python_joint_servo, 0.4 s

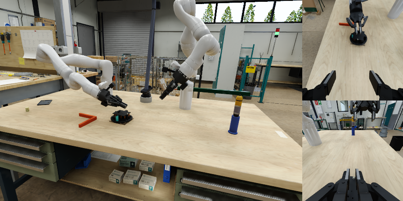R joints -33 79 -63 111 -12 20 109, 439 -12 104, -11 91 -40, 99 10 -3, 13. L joints 13 31 38 107 -55 77 -39, 471 236 200, 0 -61 -79, -100 0 0, 76. Camera 1278 377 410, -93 -24 -29, -26 96 3
right.servo_j([-0.579, 1.379, -1.103, 1.942, -0.212, 0.346, 1.899])
right.gripper.move(0.013)
left.servo_j([0.234, 0.538, 0.671, 1.869, -0.953, 1.352, -0.686])
left.gripper.move(0.076)

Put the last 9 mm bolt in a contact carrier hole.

right.servo_j([-0.766, 1.201, -1.096, 2.103, -0.239, 0.307, 1.853])
right.gripper.move(0.030)
